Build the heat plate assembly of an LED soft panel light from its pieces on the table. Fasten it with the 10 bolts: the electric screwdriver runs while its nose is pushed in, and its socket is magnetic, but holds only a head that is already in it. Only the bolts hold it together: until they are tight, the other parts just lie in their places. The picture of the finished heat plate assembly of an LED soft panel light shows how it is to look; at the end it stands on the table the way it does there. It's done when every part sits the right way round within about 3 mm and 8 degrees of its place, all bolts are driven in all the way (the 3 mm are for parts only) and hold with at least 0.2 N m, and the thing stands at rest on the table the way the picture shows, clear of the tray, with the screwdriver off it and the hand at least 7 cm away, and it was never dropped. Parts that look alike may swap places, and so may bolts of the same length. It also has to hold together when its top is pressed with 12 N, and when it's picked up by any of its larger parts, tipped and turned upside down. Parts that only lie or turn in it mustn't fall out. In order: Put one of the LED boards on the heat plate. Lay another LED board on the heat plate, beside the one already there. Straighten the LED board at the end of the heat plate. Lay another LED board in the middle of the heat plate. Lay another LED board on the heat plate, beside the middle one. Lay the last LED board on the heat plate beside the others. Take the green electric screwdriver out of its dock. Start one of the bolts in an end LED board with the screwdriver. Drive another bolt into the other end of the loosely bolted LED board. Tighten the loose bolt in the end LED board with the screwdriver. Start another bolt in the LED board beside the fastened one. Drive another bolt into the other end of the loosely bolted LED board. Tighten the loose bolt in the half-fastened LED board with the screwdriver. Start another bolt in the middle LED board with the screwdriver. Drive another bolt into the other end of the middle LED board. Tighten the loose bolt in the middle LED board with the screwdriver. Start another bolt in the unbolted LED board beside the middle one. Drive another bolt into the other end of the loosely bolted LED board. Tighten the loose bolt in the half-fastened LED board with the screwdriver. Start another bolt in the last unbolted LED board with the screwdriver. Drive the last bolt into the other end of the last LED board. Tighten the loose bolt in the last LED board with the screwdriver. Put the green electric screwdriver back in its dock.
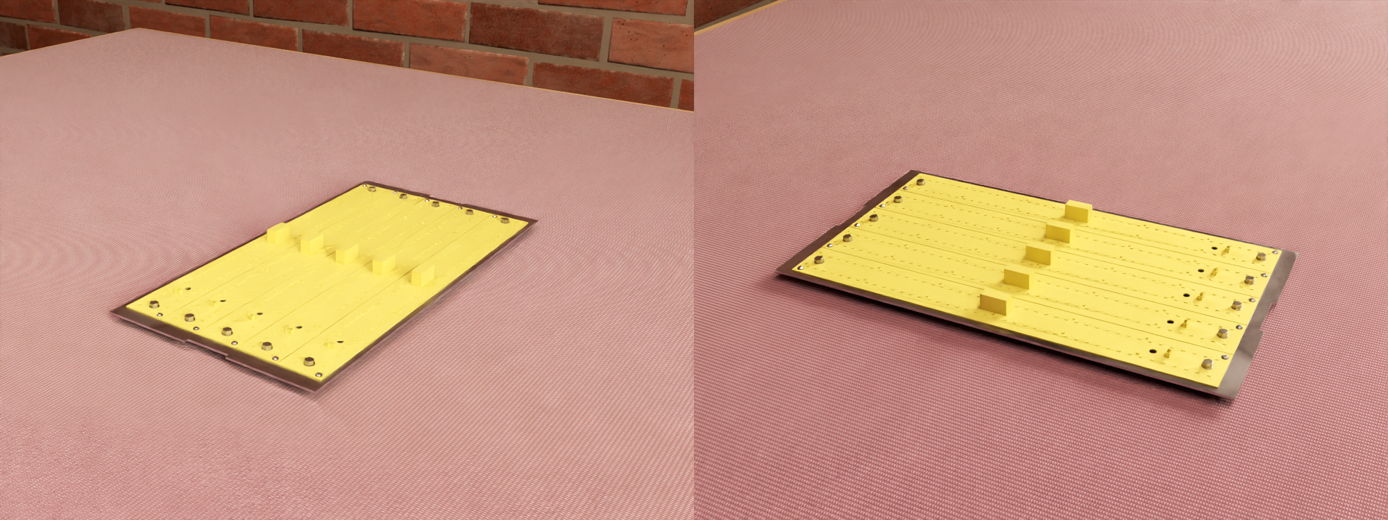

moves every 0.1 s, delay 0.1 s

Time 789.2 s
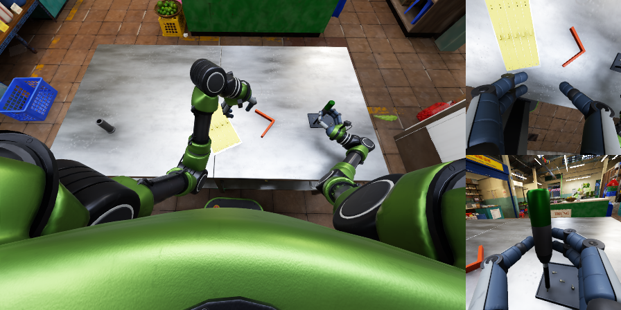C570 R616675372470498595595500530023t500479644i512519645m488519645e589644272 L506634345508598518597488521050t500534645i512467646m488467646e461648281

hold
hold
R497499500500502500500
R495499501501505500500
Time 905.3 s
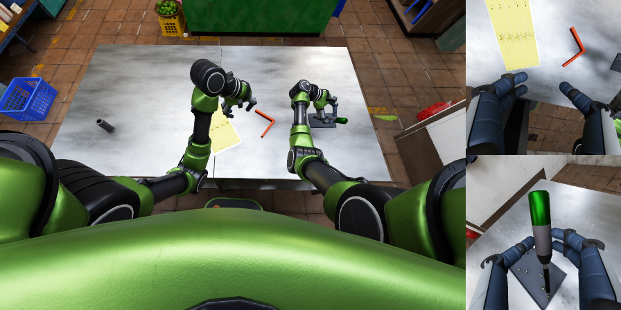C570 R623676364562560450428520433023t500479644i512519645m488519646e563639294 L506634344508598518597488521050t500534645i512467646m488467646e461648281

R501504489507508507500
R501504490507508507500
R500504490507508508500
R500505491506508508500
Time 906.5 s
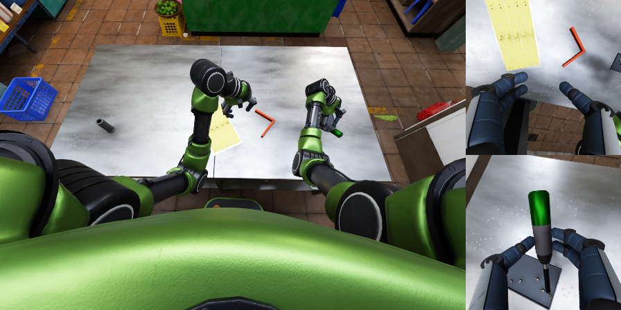C570 R623684356531583453410511459023t500479644i512519645m488519646e568641291 L506634344508598518597488521050t500534645i512467646m488467646e461648281

R499512498
hold
hold
hold
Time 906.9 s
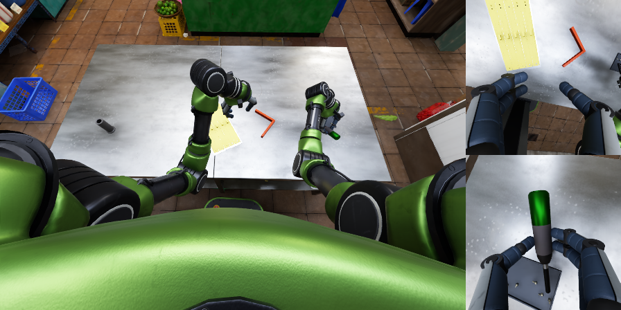C570 R623688355529584454409510460023t500479644i512519645m488519646e568641290 L506634344508598518597488521050t500534645i512467646m488467646e461648281

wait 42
R498500502
R496502506499499500500
R494504511
R493506516
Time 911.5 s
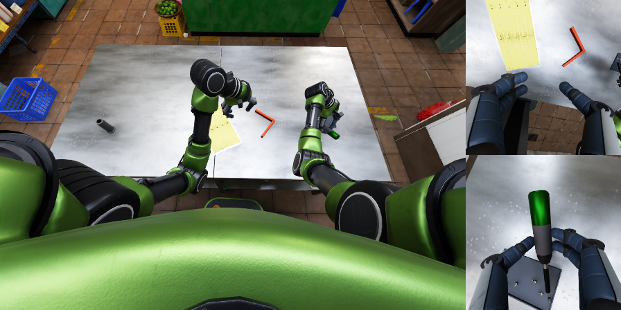C570 R623688356529584454409509460023t500479644i512519645m488519646e568641291 L506634344508598518597488521050t500534645i512467646m488467646e461648281

R494505516500499500500
R495502514
R495499511
R495498509
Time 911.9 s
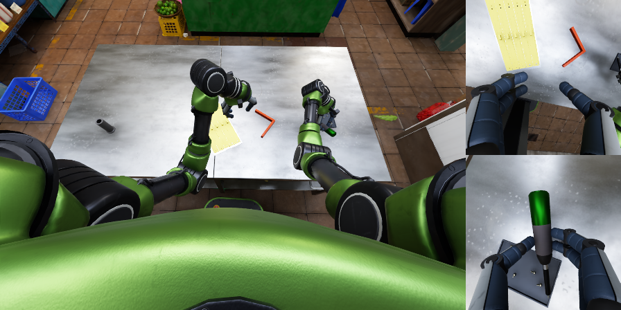C570 R621690362529583453409509459023t500479644i512519645m488519645e569637296 L506634344508598518597488521050t500534645i512467646m488467646e461648281

R495498507
R497498505
R497498503
R498498502
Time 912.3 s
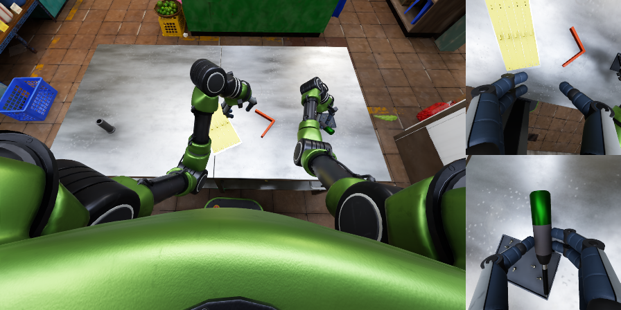C570 R620690364529583453409509459023t500479644i512519645m488519645e568635299 L506634344508598518597488521050t500534645i512467646m488467646e461648281

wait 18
Rm500486495
hold
hold
hold
hold
hold
hold
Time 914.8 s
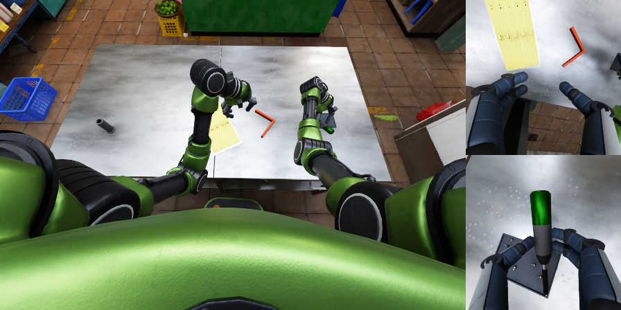C570 R620690365529584453409509459023t500479644i512519645m488519645e568634299 L506634344508598518597488521050t500534645i512467646m488467646e461648281

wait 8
R499499499500499500500
hold
R498499500500498500500
R498500501
R498501502501499501500
R498502502503500501500
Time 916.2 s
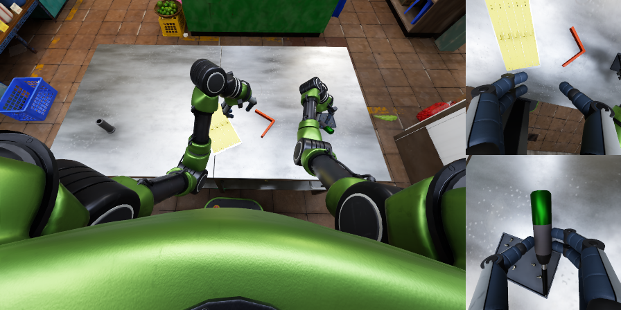C570 R620691365530583454410509458023t500479644i512519645m488519645e568635299 L506634344508598518597488521050t500534645i512467646m488467646e461648281

R498502501504500502500
R498502500504499502500
R499503499504499502500
R499503499504499502500
